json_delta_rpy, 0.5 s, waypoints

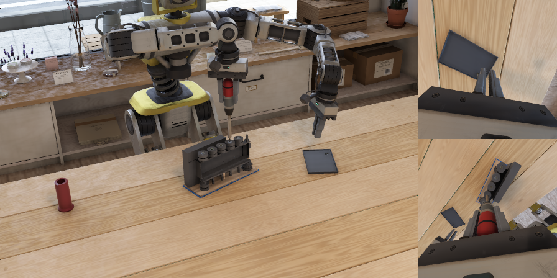R 441 -17 1038, 0 0 -100, -63 -78 0, 31. L 454 303 841, -7 -15 -99, -98 20 4, 8. Base. Camera 1830 -756 1752, -79 38 -47, 45 89 -4

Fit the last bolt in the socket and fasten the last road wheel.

{"right": {"position": {"x": -0.1, "y": 0.0, "z": -8.1}, "rotation": {"roll": 0.0, "pitch": 0.0, "yaw": -0.2}, "grip": 0.19}, "left": {"position": {"x": 27.0, "y": 34.4, "z": -47.0}, "rotation": {"roll": 24.9, "pitch": -6.8, "yaw": -0.4}, "grip": 0.08}, "base": {"forward": -0.1, "left": 0.0, "turn_left": 0.0}}
